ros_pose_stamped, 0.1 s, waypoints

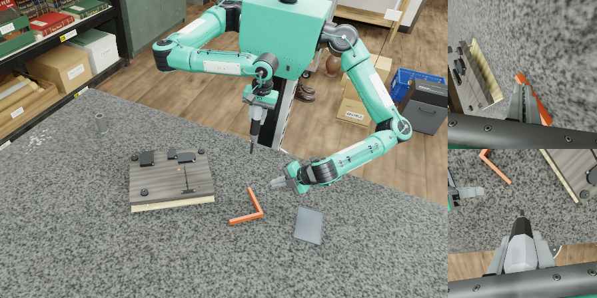R 488 60 1055, 1 0 -100, 9 -100 0, 32. L 556 187 842, -2 -72 -69, 26 67 -70, 2. Base. Camera 1359 272 1751, -67 -25 -69, -40 91 6
right_pose: {position: {x: 0.4884, y: 0.0601, z: 1.0554}, orientation: {x: -0.999, y: -0.044, z: -0.003, w: 0.000}}
right_gripper: {position: 0.0323}
left_pose: {position: {x: 0.5562, y: 0.1867, z: 0.8422}, orientation: {x: 0.123, y: 0.912, z: -0.388, w: 0.044}}
left_gripper: {position: 0.0016}
base: {forward: 0.0000, left: 0.0000, turn_left: 0.000}

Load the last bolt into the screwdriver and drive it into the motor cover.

right_pose: {position: {x: 0.4883, y: 0.0597, z: 1.0561}, orientation: {x: -0.999, y: -0.043, z: -0.006, w: -0.002}}
right_gripper: {position: 0.0221}
left_pose: {position: {x: 0.5428, y: 0.1637, z: 0.8421}, orientation: {x: -0.078, y: 0.888, z: -0.450, w: -0.048}}
left_gripper: {position: 0.0000}
base: {forward: 0.0000, left: 0.0009, turn_left: 0.000}
